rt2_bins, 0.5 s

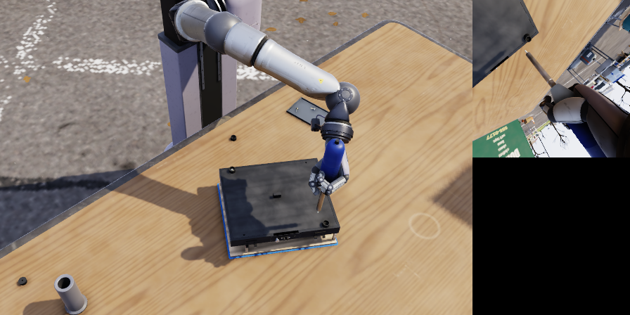R 662 -319 992, -5 -95 -31, 90 9 -43, 0, tips 30 51 88, 17 31 68, 5 31 67, -8 27 63. Base. Camera 992 -824 1788, -48 43 -77, 66 75 1

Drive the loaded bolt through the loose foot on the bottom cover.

0 137 141 112 129 128 129 255 129 128 128 128 128 128 128 128 128 129 128 128 128 128 128
